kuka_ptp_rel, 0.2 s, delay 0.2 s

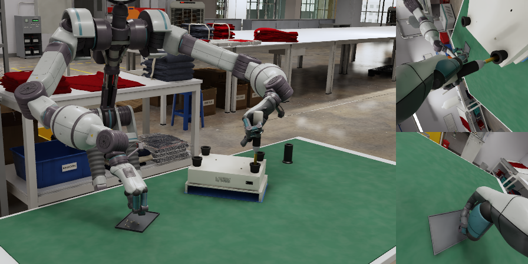R joints 76 35 -66 67 47 -48 34, 914 -243 33, 0 7 -100, 100 4 0, 0, tips 24 50 133, 28 67 135, 9 55 85. L joints 88 42 -69 67 124 -48 -144, 953 210 254, 83 -31 -46, 43 88 18, 0, tips 84 -118 98, 31 -53 101, 7 -52 91. Torso joints 500. Base. Camera 2296 -789 715, -84 47 -26, 48 88 3

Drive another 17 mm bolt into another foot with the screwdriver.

R: GRIP(0.6)
